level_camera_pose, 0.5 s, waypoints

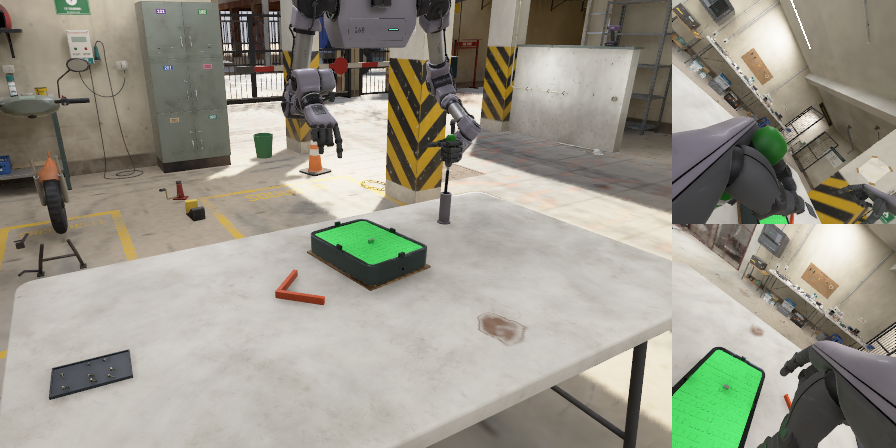R -23 320 1385, 4 100 -7, 46 -9 -89, 58, tips 15 -3 124, 25 95 126, 5 44 74, -11 40 66, -27 38 59. L 333 357 1614, -88 -5 -48, -48 4 88, 4, tips 15 -19 127, 19 -32 115, 5 -44 78, -11 -40 76, -27 -37 73. Base. Camera 641, 0 37 93, 100 1 0
R494580596504600493546491411058t500500500i500500500m500500500r500500500l500500500 L583589654412495452452504588004t500500500i500500500m500500500r500500500l500500500 B500500500

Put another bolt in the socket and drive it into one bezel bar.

R494580596505600493546492412057t500501500r500499500 L583583653412495452452504588000t500495500i500501500m500501497r500499490l500499486
